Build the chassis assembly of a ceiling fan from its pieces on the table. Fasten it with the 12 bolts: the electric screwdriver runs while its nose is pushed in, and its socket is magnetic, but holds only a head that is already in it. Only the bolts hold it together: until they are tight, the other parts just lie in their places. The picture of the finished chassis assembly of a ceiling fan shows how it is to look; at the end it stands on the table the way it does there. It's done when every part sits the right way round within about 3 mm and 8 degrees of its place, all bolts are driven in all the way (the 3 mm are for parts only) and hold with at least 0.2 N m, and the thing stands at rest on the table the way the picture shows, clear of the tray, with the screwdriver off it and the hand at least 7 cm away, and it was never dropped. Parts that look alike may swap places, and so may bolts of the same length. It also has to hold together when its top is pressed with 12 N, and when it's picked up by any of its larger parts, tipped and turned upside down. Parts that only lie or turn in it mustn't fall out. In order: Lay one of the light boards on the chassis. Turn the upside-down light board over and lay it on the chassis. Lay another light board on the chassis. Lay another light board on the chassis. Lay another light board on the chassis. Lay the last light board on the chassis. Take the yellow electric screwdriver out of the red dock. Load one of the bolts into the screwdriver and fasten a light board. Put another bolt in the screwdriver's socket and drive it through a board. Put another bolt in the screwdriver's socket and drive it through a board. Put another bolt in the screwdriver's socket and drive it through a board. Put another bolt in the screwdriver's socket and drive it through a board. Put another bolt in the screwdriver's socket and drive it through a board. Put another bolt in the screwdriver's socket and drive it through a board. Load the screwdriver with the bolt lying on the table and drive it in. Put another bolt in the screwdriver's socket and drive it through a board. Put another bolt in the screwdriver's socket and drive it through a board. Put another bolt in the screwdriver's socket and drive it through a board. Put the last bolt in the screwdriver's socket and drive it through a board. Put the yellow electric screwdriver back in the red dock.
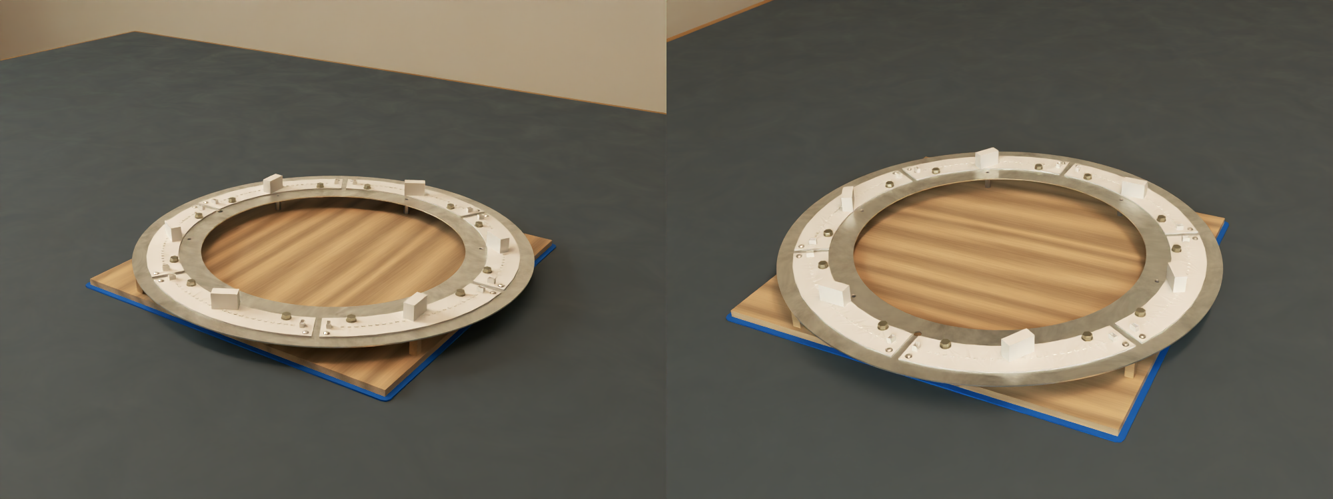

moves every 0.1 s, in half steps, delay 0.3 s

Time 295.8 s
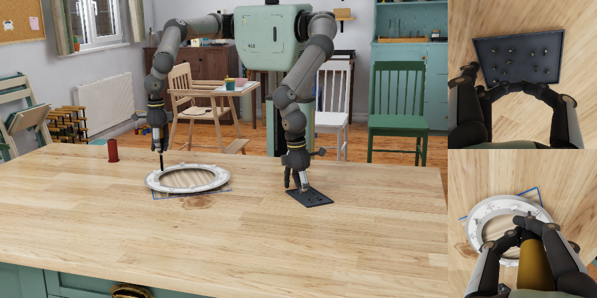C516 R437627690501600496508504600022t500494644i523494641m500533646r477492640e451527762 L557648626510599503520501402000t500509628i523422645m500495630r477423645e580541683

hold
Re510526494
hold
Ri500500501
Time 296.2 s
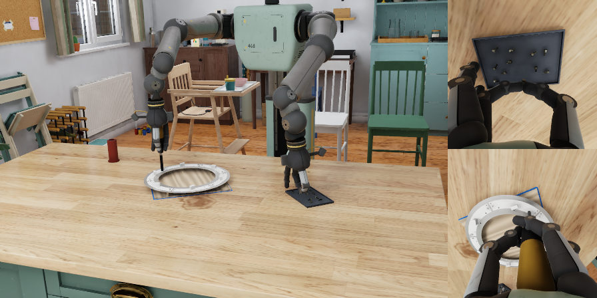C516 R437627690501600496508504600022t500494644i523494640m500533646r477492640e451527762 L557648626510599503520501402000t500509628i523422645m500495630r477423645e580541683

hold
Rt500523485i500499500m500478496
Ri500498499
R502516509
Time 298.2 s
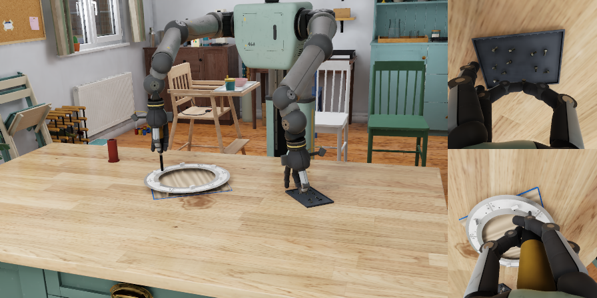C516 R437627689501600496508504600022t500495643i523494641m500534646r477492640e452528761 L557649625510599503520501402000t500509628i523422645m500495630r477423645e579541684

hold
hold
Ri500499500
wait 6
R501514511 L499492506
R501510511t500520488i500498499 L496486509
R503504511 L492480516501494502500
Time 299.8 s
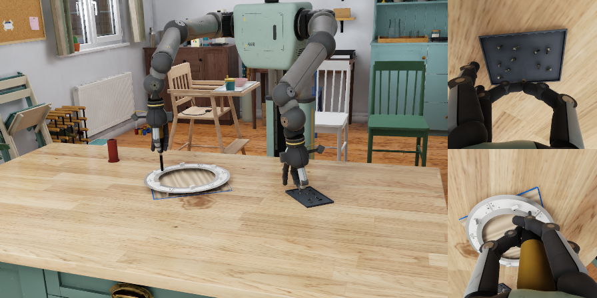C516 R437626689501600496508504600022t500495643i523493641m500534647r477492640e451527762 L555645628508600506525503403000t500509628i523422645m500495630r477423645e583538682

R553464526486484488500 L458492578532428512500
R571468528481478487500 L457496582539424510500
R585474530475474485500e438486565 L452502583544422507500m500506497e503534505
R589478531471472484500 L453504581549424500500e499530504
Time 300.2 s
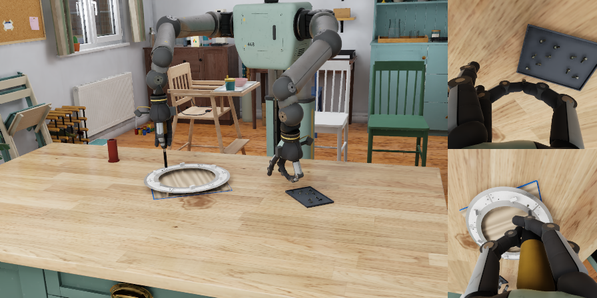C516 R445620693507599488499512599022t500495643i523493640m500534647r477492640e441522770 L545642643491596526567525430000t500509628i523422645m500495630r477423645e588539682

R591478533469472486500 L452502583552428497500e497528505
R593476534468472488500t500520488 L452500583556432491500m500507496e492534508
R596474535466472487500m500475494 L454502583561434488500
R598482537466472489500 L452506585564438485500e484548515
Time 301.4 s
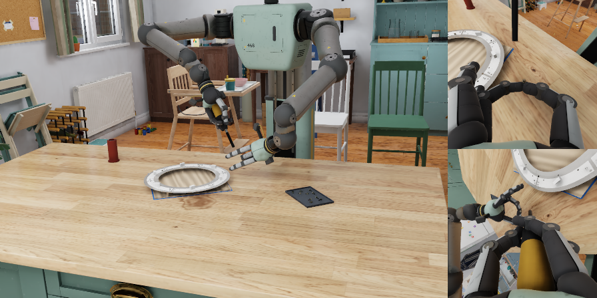C516 R500609709542570443461571558022t500495643i523493640m500535647r477492640e419531801 L517638688450549571582501557000t500509628i523422645m500495630r477423645e595560687

hold
L499496504
L501496504
hold
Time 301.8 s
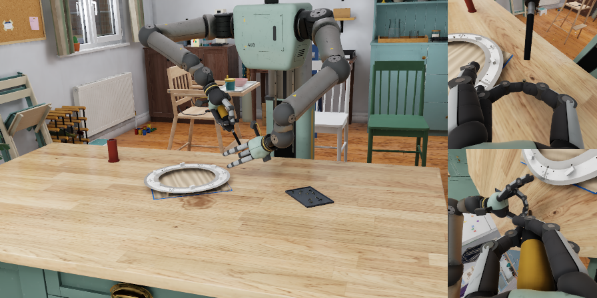C516 R503610709544568441461574555022t500495643i523493640m500535647r477492640e420533800 L515637690449548571581500558000t500509628i523422645m500495630r477423645e596561687

hold
hold
hold
hold
Ri500499500
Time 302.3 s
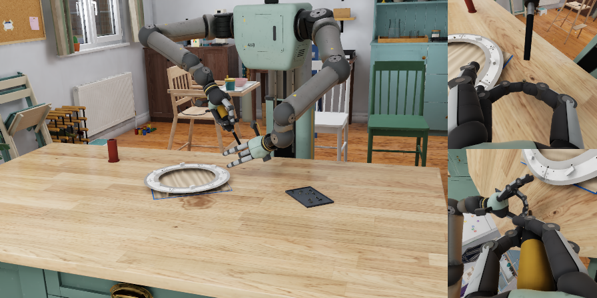C516 R503610709544568441461574555022t500495644i523494641m500535647r477492640e420533800 L515637690449548571581500558000t500509628i523422645m500495630r477423645e596561687

hold
hold
Rt500519489
hold
hold
hold
Rm500474493
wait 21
Rt500518490
hold
hold
hold
hold
hold
hold
hold
L498496510
L493494521503500503500
L492490525
L492486523
L492484516
Rm500474492 L495486513t500496498
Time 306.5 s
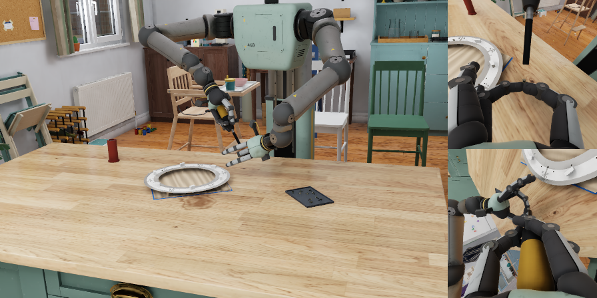C516 R503610709544568441461574555022t500495644i523494641m500535647r477492640e420533800 L514636693449546572582500558000t500509628i523422645m500495630r477423645e598562688

L496490509
L496490507
L496490507
L499492506
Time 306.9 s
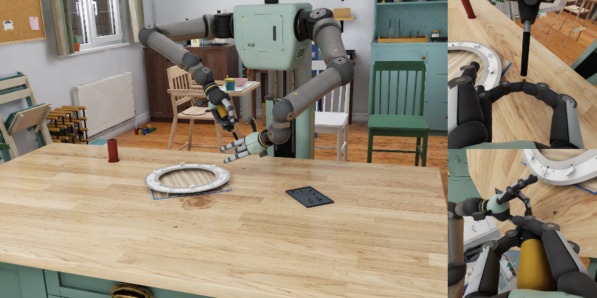C516 R503610709544568441461574555022t500495644i523494641m500535647r477492640e420533800 L512633696449547572581500558000t500509628i523422645m500495630r477423645e600562688

L499496506
L498498508
hold
L499498506
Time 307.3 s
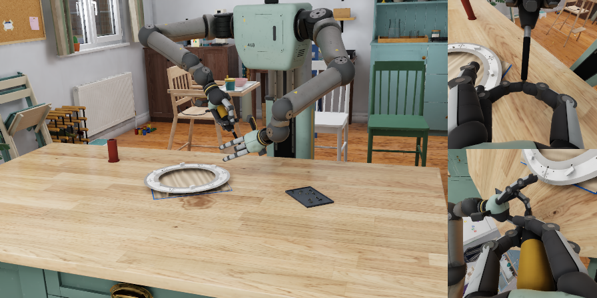C516 R503610709544568441461574555022t500495644i523494641m500535647r477492640e420533801 L511633696449547572581500558000t500509628i523422645m500495630r477423645e601562688

R500498500503506497500 L499496506493500494500
R499498498509518488500 L499494504483500487500
R499498498513526481500 L501492502475500483500
R498500500516528479500 L501494502474500481500
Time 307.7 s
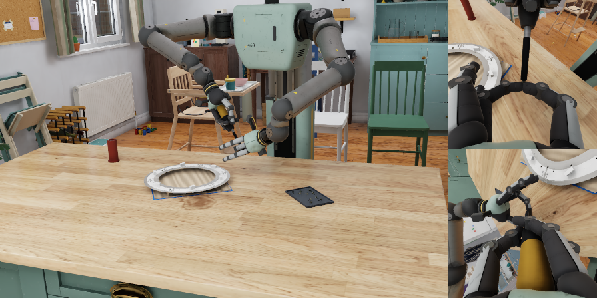C516 R503610709544568441464573558022t500496643i523494641m500535646r477492640e420533801 L511633697450550570581500558000t500509628i523422645m500495630r477423645e601563688

R498500500516530477500 L500494502475500483500
R496500499517532475500 L500494502481500487500
R496500499519534474500 L501494502488500491500
R496502501519536472500m500473492
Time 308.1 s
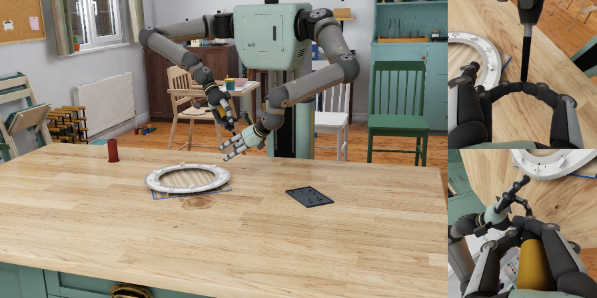C516 R502610708542568440486570570022t500496643i523494641m500535646r477492640e420535801 L511632696457566561581500558000t500509628i523422645m500495630r477423645e605559687

R496502501520538470500
R496502501522540470500
R496502501522540469500
R495502503522540469500
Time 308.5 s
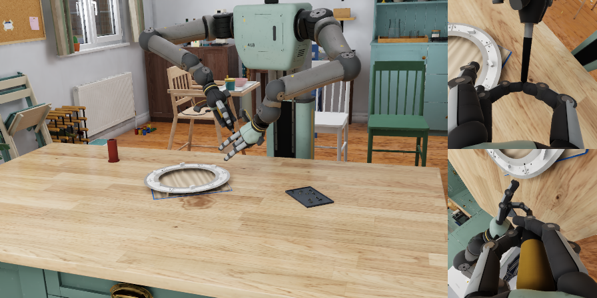C516 R501610708540568439525557579022t500496643i523494641m500535646r477492640e419538803 L512632696459571557581500558000t500509628i523422645m500495630r477423645e605558687

R495502505522538470500
R497502505522538470500e502506499
R497500503516528479500
hold
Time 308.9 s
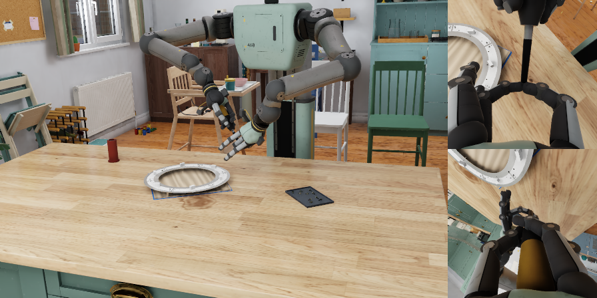C516 R499611708538569439555537575022t500496644i523494641m500535646r477492640e419541804 L512632696459571557582500558000t500509628i523422645m500495630r477423645e605558687

R501498502500502498500
Rt500517491
Rr500501501
hold
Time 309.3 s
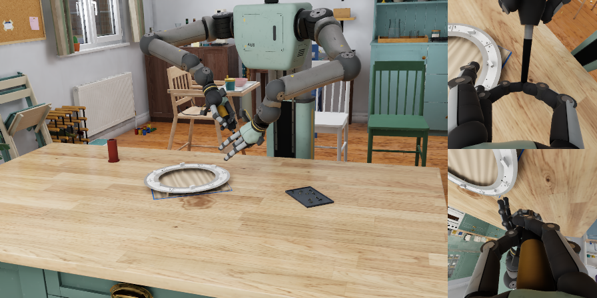C516 R499612708537570439567526570022t500496644i523494641m500535646r477492640e420542804 L512632696459571557582500558000t500509628i523422645m500495630r477423645e605558687

Rt500517490
Ri500498499r500499499
hold
hold
hold
Rr500501500
Rr500501501
hold
hold
Ri500499499r500499500
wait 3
Ri500499500
hold
L500500502498500500500t500498499m500504498
Lt500499500m500501500
Rm500473492 Lt500501500m500499500
hold
Lt500502500m500498500
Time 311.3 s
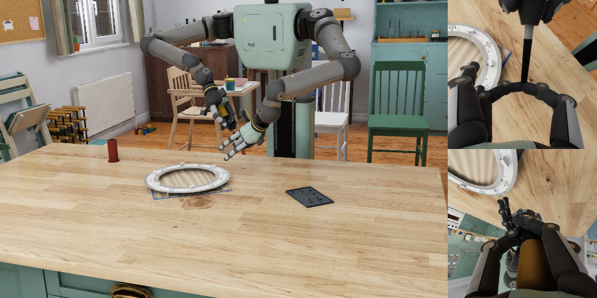C516 R499612708536570439567526570022t500495644i523494641m500535646r477492641e420542804 L512632696460572557582500558000t500509629i523422645m500495631r477423645e605558687

Lt500502500m500498500
Lt500506500i500498499m500494500r500498499
Lt500509501i500487493m500492500r500487493
Lt500508500i500486492r500486492
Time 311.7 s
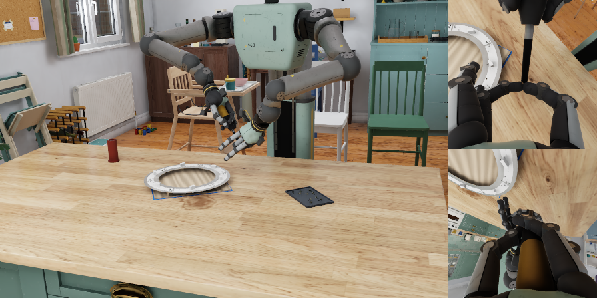C516 R499612708537570439567526570022t500495644i523494641m500535646r477492641e420542804 L512632696460572557582500558000t500511629i523422645m500494631r477423645e605558687

Rr500499499 Lt500503500i500486492r500486492
Rt500517491 Lt500499500i500487491r500487491
Li500490492r500489492
R499496504 Lr500492493
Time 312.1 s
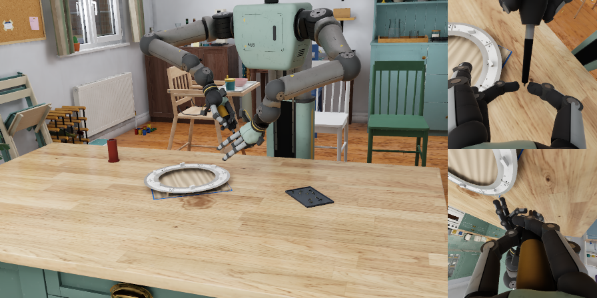C516 R499611708537570439567526570022t500495644i523494641m500535646r477492641e420542804 L512632696460572557582500558014t500518629i523407637m500486631r477408637e605558687

R496492507 Li500496496
R495486511
R492480515r500501500 Li500496496r500498499
R490480514
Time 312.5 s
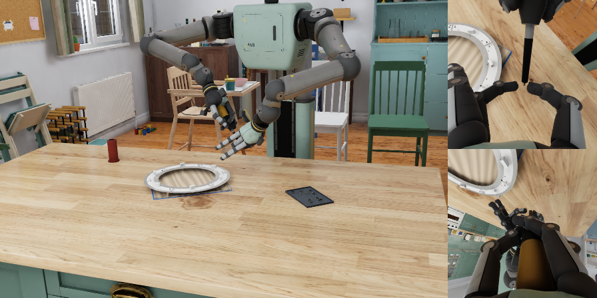C516 R499611709537570439567526570022t500495644i523494641m500535646r477491640e419542804 L512632696460572557582500558012t500516629i523402633m500486631r477399630e605558687

R493484513
L501498502
R499496504
Li500496496
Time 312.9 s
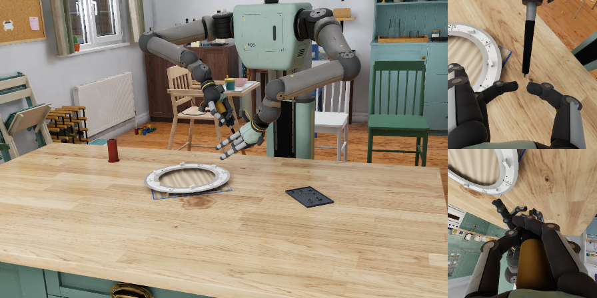C516 R497608711537570438567526570022t500496644i523494641m500535646r477492640e418540807 L512632696460572557582500558012t500516629i523402633m500486631r477397629e605558687

hold
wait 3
Rr500500501 Li500496496
Ri500498499
hold
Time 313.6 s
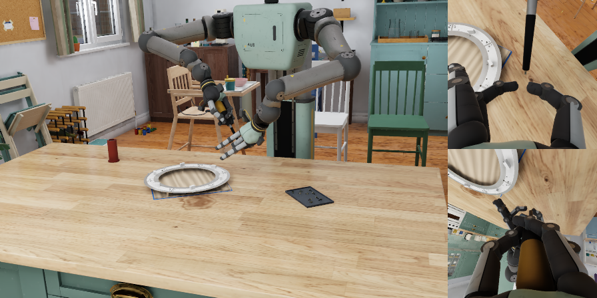C516 R497608711537570439567526570022t500496644i523494641m500535646r477492640e418540808 L512632696460572557582500558012t500516629i523403634m500486631r477397629e605558687

hold
Rm500472492r500499499 Li500496497
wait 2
Li500496496
hold
Rr500501500 Li500496497
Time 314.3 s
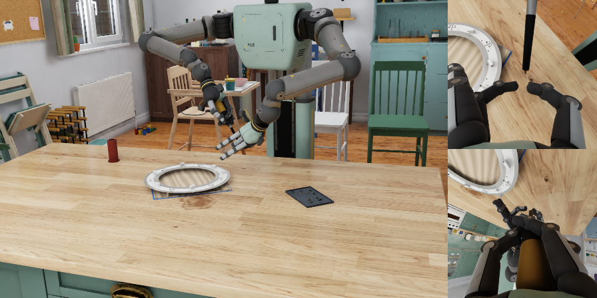C516 R497608711537570439567526570022t500495644i523493641m500535646r477491641e418540808 L512632696460572557582500558012t500516629i523401633m500486631r477397629e605558687

Li500498498
Li500496496
Li500498498
hold
hold
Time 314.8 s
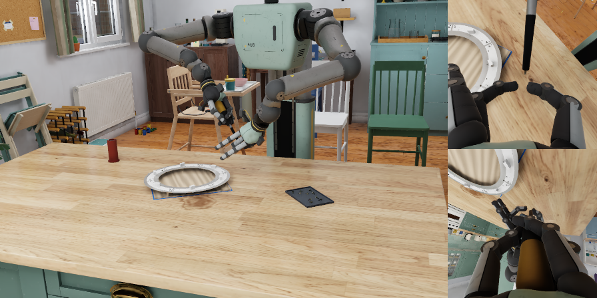C516 R497608711537570439567526570022t500495644i523493641m500535646r477492640e418540808 L512632696460572557582500558012t500516629i523399631m500486631r477397629e605558687

Rr500500501
hold
hold
hold
hold
Rr500499499
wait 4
Rr500500501
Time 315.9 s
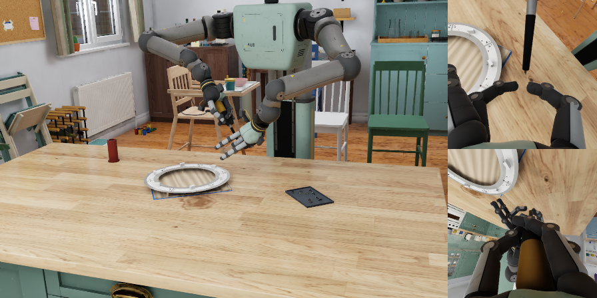C516 R497608711537570439567526570022t500495644i523493641m500535646r477491641e418540808 L512632696460572557582500558012t500516629i523397629m500486631r477397629e605558687

hold
hold
Rr500499499
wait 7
R499496504 L505504497
R499494506 L509512490500502502500
R495494505501498502500 L518518476492510506500
R491496504503498505500 L529522460481520512500
R487498501502496509500 L541520444468538519500
R485498502503494511500 L548516432457554524500
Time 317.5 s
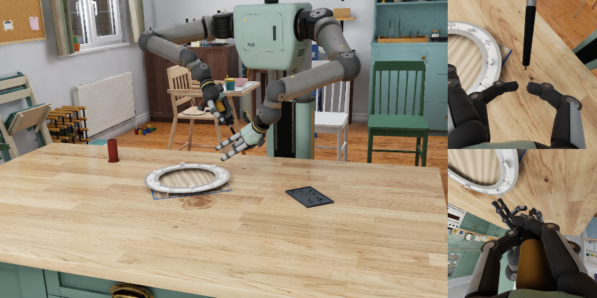C516 R496607712537570439566526570022t500495644i523493641m500535646r477491641e418539808 L514635693460572557583503555012t500516629i523397629m500486631r477397629e604558687

R481500501504494516500i500499500 L552508424449568529500
R477500500506492518500 L553502423445578529500
R473502499507490520500 L553498421446584528500e489448485
R469504498509488523500i500498499 L553498421447588524500
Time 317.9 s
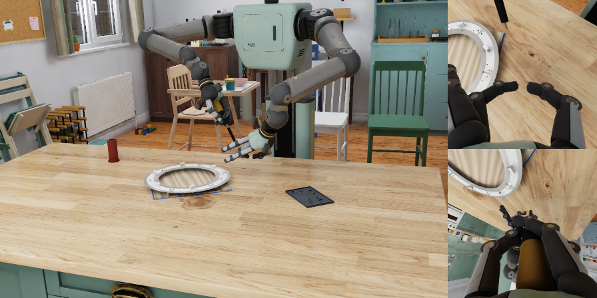C516 R493608712533575442561530573022t500495644i523493641m500535646r477491641e418536806 L523639679466581548594530516012t500516629i523397629m500486631r477397629e604551684

R466510497510486527500 L551500420450592518500
R466510497510484527500 L552500424453592515500
R464510495512484528500e516468461 L552500424456594512500
R464510495512484528500 L553500423457596506500
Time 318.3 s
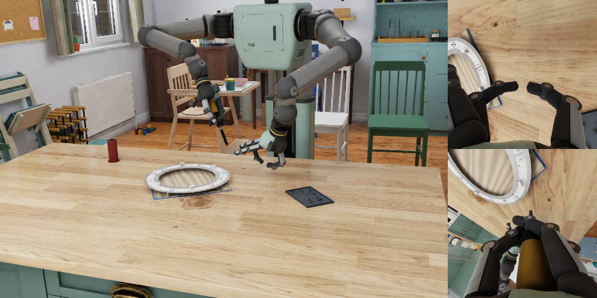C516 R487609711526582448551534579022t500495644i523493641m500535646r477491641e419531801 L534639663475590535579540453012t500516629i523397629m500486631r477397629e603541682

R464510495512484528500 L551500420460598502500
R464514497514484526500 L553502421464600497500
R467508494513484522500 L549500420468600494500
R472508495512486519500 L549502422471600491500e471500499
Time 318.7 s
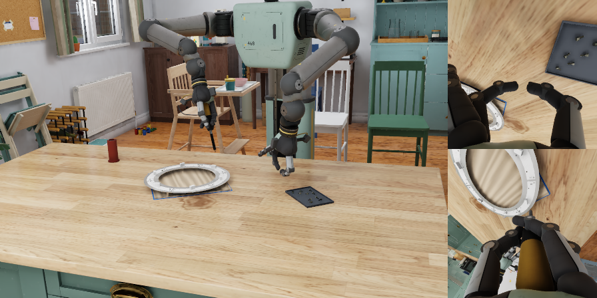C516 R478613710512590459531536588022t500495644i523493641m500535646r477491641e423525793 L547640643489598516513517402012t500516629i523397629m500486631r477397629e600533681

R474508498510488519500e522484469 L545508429474590487500e475518500
R480506499511488515500 L540516440481576485500e472530503
R482500498507490512500e517486475 L530520454486556488500
R485504502508494510500 L524526471492538492500e471538507
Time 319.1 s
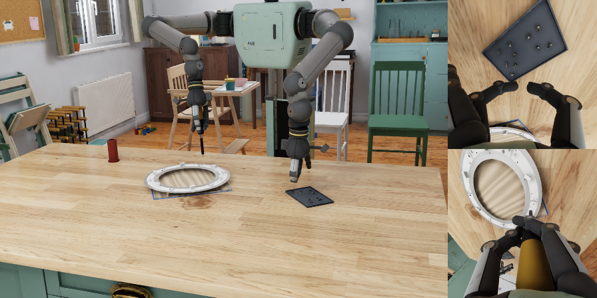C516 R471615708503594467517532593022t500495644i523493641m500535646r477491641e427521787 L557641627499600501451500413012t500516629i523397629m500486631r477397629e595533681

R490500499504496507500 L512520485495518497500
R495504503503496505500 L509524498499506498500
L500508498
hold
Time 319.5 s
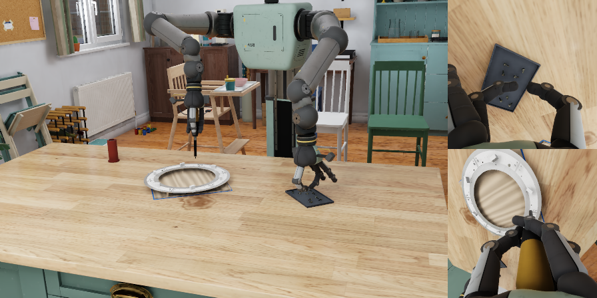C516 R467617708496596473508527596022t500495644i523493641m500535646r477491641e430519783 L563647617505600492422499437012t500516629i523397629m500486631r477397629e591539681

hold
hold
hold
hold
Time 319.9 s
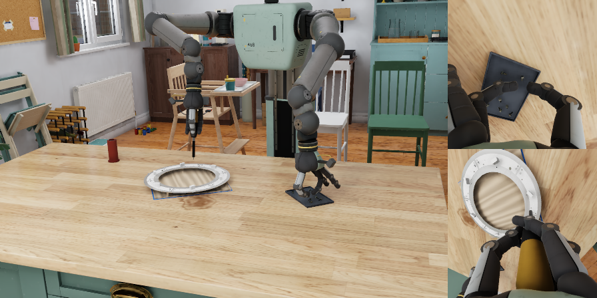C516 R467617708496596473507527596022t500495644i523493641m500535646r477491641e430519782 L563649616505600492422499438012t500516629i523397629m500486631r477397629e589540682

hold
hold
hold
hold
hold
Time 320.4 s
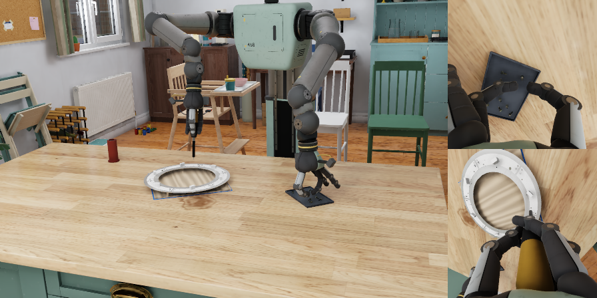C516 R467617708496596473507527596022t500495644i523493641m500535646r477491641e430519782 L563649616505600491422499438012t500516629i523397629m500486631r477397629e589540682

Rr500501500
hold
hold
hold
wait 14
